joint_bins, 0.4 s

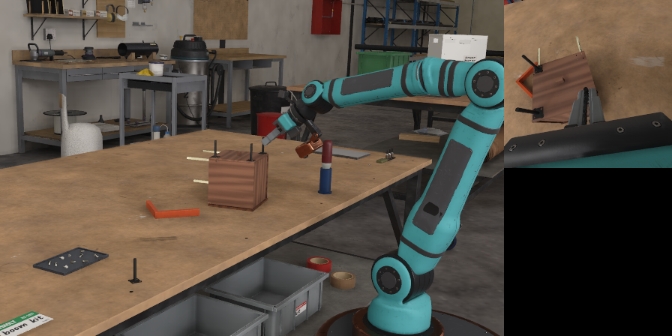R joints 12 -25 129 28 34 142, 548 -44 197, 73 11 -67, 15 -99 0, 6. Base. Camera -500 1740 555, 51 -83 -21, -85 -53 3

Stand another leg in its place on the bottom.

128 128 129 130 127 126 0 128 128 128
